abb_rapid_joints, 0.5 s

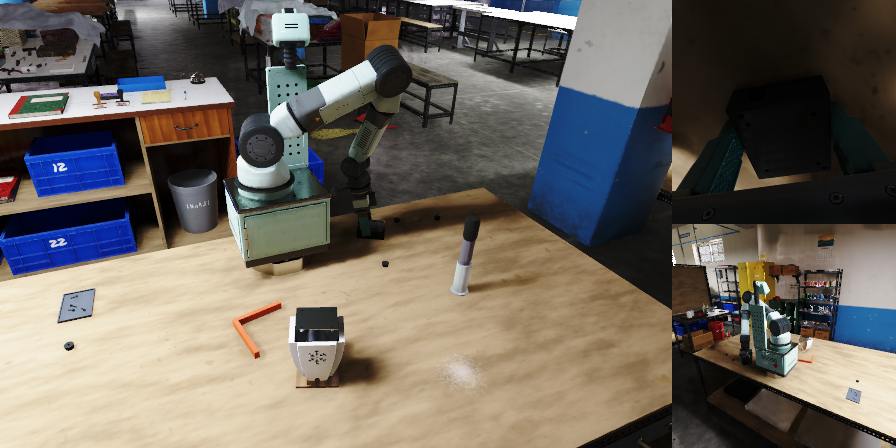R joints -74 58 27 136 -125 35 154, -30 307 28, 10 18 -98, -88 48 -1, 75. Camera 1102 -277 797, -79 33 -52, 38 93 1
MoveAbsJ [-74.3,57.9,27.1,135.6,-125.3,35.3,154.0], vmax, fine, tool0;
g_MoveTo 74.7;

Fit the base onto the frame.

MoveAbsJ [-74.3,50.7,26.7,137.9,-120.3,30.8,150.3], vmax, fine, tool0;
g_MoveTo 64.7;
